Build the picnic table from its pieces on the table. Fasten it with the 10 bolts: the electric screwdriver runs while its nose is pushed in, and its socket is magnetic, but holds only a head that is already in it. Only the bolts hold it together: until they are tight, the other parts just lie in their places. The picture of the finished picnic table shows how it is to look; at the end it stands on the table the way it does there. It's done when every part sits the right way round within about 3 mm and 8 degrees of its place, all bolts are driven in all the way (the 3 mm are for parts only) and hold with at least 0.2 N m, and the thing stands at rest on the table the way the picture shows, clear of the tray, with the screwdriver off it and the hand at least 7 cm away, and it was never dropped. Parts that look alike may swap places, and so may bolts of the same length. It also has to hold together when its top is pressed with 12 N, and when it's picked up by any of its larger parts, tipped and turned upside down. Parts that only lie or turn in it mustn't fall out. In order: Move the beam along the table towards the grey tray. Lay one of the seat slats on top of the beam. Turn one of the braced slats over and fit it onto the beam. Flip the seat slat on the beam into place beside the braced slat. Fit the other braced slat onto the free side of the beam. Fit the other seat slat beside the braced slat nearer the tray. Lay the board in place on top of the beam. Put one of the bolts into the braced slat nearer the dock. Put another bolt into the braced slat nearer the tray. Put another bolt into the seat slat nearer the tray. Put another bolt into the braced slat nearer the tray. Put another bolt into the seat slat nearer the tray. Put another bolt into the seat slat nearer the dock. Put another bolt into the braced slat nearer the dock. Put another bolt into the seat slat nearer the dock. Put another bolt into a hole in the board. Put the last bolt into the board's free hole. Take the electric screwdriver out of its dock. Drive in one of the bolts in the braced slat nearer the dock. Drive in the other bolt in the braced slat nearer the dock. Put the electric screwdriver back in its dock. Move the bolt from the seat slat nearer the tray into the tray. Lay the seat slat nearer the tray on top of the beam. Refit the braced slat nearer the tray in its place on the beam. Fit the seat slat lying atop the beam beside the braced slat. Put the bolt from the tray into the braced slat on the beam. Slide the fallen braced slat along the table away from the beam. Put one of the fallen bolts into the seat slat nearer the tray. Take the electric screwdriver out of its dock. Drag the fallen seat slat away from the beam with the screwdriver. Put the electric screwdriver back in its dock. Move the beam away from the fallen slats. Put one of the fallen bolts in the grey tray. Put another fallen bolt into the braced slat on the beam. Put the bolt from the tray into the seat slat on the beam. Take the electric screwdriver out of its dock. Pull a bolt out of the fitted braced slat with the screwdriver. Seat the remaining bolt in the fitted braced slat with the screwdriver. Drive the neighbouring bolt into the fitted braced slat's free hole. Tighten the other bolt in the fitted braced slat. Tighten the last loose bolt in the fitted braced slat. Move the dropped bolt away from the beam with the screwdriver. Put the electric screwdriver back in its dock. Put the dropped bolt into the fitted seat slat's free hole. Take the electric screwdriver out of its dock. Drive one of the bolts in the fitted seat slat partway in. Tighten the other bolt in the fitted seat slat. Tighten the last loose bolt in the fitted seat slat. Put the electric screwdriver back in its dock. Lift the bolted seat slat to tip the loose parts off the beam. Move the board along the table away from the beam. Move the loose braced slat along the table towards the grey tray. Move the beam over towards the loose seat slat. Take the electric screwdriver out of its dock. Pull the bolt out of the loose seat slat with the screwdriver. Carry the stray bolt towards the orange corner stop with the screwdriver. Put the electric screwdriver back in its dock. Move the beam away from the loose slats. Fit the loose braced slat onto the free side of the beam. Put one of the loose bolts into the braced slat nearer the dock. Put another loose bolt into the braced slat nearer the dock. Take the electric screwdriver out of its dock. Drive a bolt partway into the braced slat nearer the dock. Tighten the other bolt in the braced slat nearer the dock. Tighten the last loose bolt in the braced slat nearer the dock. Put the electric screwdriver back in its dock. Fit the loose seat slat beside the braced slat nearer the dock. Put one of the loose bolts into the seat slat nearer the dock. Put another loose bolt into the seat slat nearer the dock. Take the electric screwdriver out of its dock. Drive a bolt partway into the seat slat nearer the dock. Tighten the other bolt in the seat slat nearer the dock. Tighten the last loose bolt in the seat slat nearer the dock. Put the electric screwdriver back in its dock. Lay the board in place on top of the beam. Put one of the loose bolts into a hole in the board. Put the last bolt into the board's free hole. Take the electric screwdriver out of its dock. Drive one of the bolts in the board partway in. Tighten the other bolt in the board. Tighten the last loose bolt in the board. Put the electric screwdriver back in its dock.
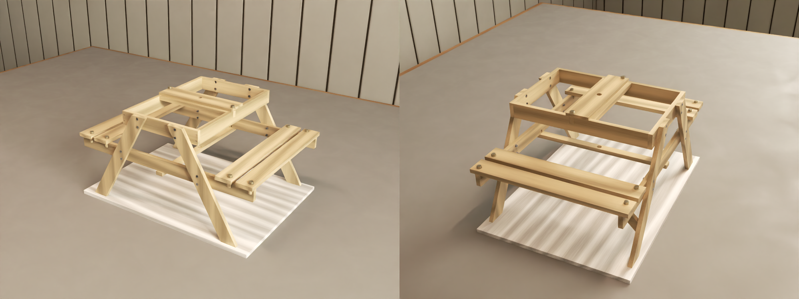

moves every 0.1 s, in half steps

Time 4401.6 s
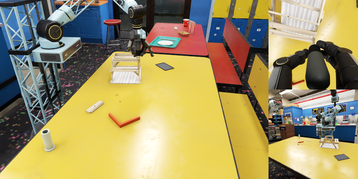C530 R504620597504600503599496513025t500478675i530517678m500527677r470595676e433517681

hold
hold
hold
hold
hold
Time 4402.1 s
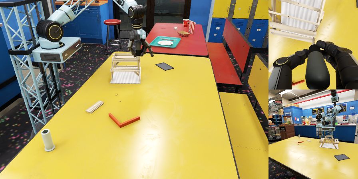C530 R504620597504600503599496513025t500478675i530517678m500527677r470595676e433517681

hold
hold
R499502502
R499496502497500501500
R498496512489500499500
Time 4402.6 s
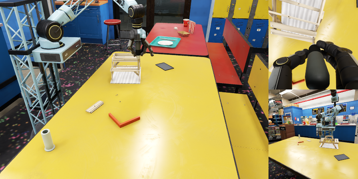C530 R504619597504600501599496513025t500478675i530517678m500527678r470595676e433517682

R496500529477500497500
R493502542468500496500
R493506546463500496500
R494510545462500495500
R493510546462500495500
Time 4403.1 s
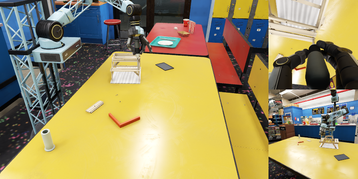C530 R503620607508596472599496514025t500478675i530517678m500527678r470595676e418531703

R494504533472500497500
R498498512
R501486494500500500500
R501478489508500502500
R499482493
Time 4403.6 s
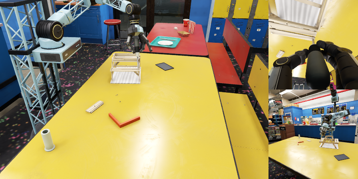C530 R502618609508594466599496514025t500478675i530517678m500527678r470595676e412537710

hold
R500496500
hold
hold
hold
hold
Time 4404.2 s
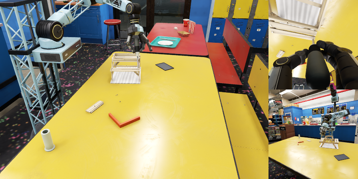C530 R503617609508594467599497514025t500478675i530517678m500527678r470595676e413536709

hold
hold
Ri500478490
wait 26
R500498500503500499500
R504496500505500496500
R514494499506500492500
R534496500514500482500
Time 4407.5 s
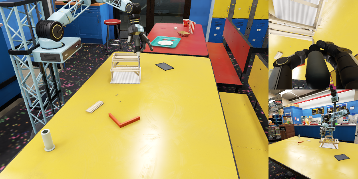C530 R505617609512595470599492514025t500478675i530517678m500527678r470595676e413534708

R555502502524500472500
R572508500533500463500
R582512499536500458500
R581510489533504454500
R575502479532508453500
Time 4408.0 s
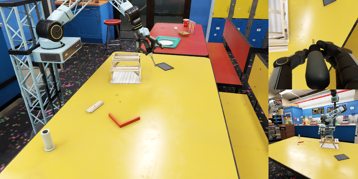C530 R526620609545589497589455504025t500478675i530517678m500526678r470594676e422519693

R565490462527516453500e539474448
R559478445522524455500
R548470432516530457500
R537464422515536458500m500480493e529520488
R519466417515540463500
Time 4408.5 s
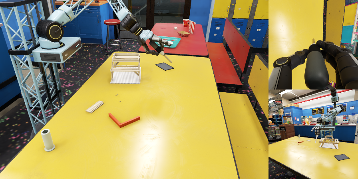C530 R540614594573569496566429477025t500478675i530517678m500526677r470594676e431518684

R505470419513542468500
R487476414511546476500e509514505
R475480412511548483500e505508503
R461488420512546490500
R450494428510544498500e488476489
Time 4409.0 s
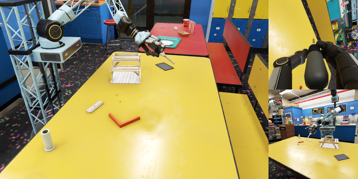C530 R535609569577556469534424445025t500478675i530517678m500526677r470594676e434519682

R440506443509538509500t500524489
R433520460508530520500
R435526474506522526500e475426450
R442526485504516527500
R450528496503512524500
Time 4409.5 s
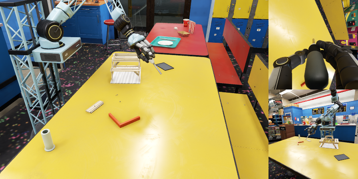C530 R518615561557570457533433434025t500478675i530517678m500526677r470594676e428503673

R454524496504510522500
R466516495503508515500
R481506497502504510500
R487506502501502507500
R488508498503502506500
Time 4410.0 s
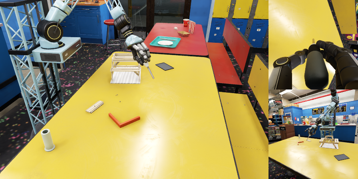C530 R511620560546577455537438431025t500478675i530517678m500526677r470594676e424489658

R483512498502504508500
R486508497
R489502499502502505500
R489508503503502506500
R488504493502502505500i500479491
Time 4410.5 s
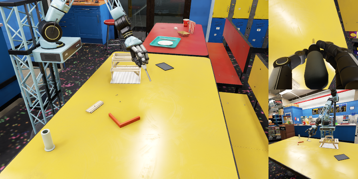C530 R508622559541579455538440430025t500478675i530517678m500526677r470594676e421480638

R486500497502502505500e481464404
R490500506502502505500e484474424
R489502499502502505500
R486506497503502506500
R484508500503502506500
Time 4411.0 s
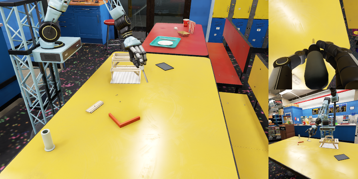C530 R505623559536582455540443428025t500478675i530517678m500526677r470594676e418474622

R470512502505504512500e495494468
R452520504507504522500
R446522507507502524500e492494460
R441516514511498526500e487492468
R437512528514492528500e479488466
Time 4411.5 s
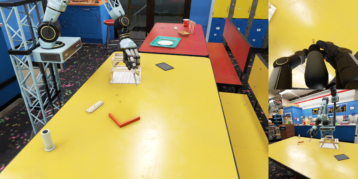C530 R491628562518590460550457425025t500478675i530517678m500526677r470594676e416472613

R431506531515488531500e475486466
R426504537519484533500
R424498545521480532500e466484461
R425494546520474531500
R432488550520468526500
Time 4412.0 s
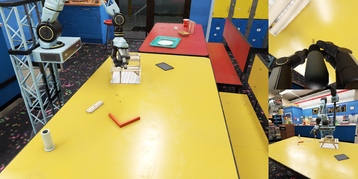C530 R473629572499597475570483431025t500478675i530517678m500526677r470594676e408468605

R441474550519460519500
R453460550519450510500
R461450552519444503500
R468446551519442499500
R472448548519442499500
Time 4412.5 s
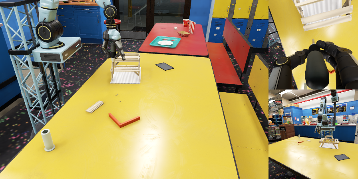C530 R460618588500600491597498474025t500478675i530517678m500526677r470594676e388461602

R475452548517444498500
R480466542515452497500
R482484534513460498500
R487506520509472500500
R494522511506486501500
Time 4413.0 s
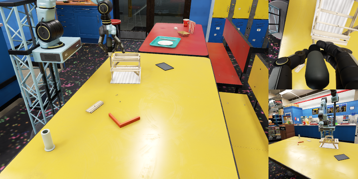C530 R455613597503600502600497509025t500478675i530517678m500526677r470594676e376458603

R498524504
R498516499
hold
R498500499
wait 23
R500498500
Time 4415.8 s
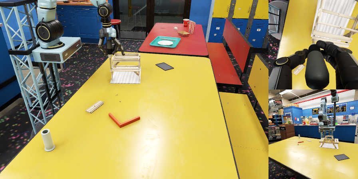C530 R455617597502600504599497511025t500478675i530517678m500526677r470594676e380459602

R503498499
R505498496
hold
hold
hold
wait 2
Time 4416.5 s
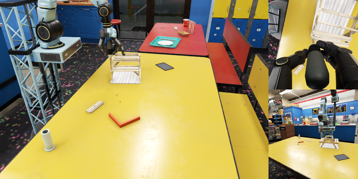C530 R455617597502600504599497511025t500478675i530517678m500526677r470594676e380459602

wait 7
R500498500
R500500500
hold
R500502500
R500502500
R501502498
